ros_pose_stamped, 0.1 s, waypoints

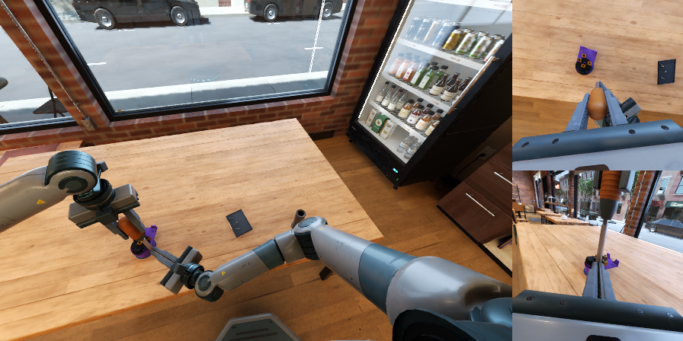R 433 314 83, 56 80 -22, 82 -57 0, 3. L 438 323 241, 1 1 -100, 38 -92 0, 34. Base. Camera 134 -7 778, 68 -9 -73, -13 -99 0
right_pose: {position: {x: 0.4328, y: 0.3145, z: 0.0826}, orientation: {x: -0.692, y: -0.361, z: -0.556, w: 0.287}}
right_gripper: {position: 0.0025}
left_pose: {position: {x: 0.4382, y: 0.3234, z: 0.2410}, orientation: {x: -0.981, y: -0.195, z: -0.005, w: 0.003}}
left_gripper: {position: 0.0340}
base: {forward: 0.0000, left: 0.0000, turn_left: 0.000}

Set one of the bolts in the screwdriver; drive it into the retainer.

right_pose: {position: {x: 0.4329, y: 0.3151, z: 0.0848}, orientation: {x: -0.688, y: -0.360, z: -0.559, w: 0.291}}
right_gripper: {position: 0.0175}
left_pose: {position: {x: 0.4369, y: 0.3214, z: 0.2382}, orientation: {x: -0.981, y: -0.193, z: -0.002, w: -0.005}}
left_gripper: {position: 0.0244}
base: {forward: 0.0001, left: -0.0004, turn_left: 0.000}
